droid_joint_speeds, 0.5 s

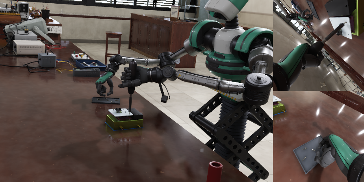R joints 36 47 -22 83 72 -62 -3, 579 -295 20, -12 31 -94, 97 26 -4, 1, tips 17 35 107, 18 59 108, 7 43 74, -10 40 66, -21 39 59. L joints 64 51 -63 104 49 -17 -76, 657 94 204, 99 -8 -11, 10 97 22, 0, tips 36 -63 103, 20 -36 70, 5 -35 70, -9 -30 67, -21 -28 66. Torso joints 207. Base. Camera 1105 1400 540, -37 -89 -26, -93 36 8

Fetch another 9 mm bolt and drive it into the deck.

[0.00, 0.00, 0.00, 0.00, 0.00, 0.00, 0.00, 0.98, 0.000, 0.000, 0.000, 0.000, 0.000, 0.000, 0.000, 0.000, 0.000, 0.000, 0.000, 0.000, 0.000, 0.000, 0.000, -0.02, -0.01, -0.01, -0.02, -0.01, 0.03, 0.00, 1.00, 0.000, 0.000, 0.000, 0.000, 0.000, 0.000, 0.000, 0.000, 0.000, 0.000, 0.000, 0.000, 0.000, 0.000, 0.000, 0.000, 0.000, 0.000, 0.000]
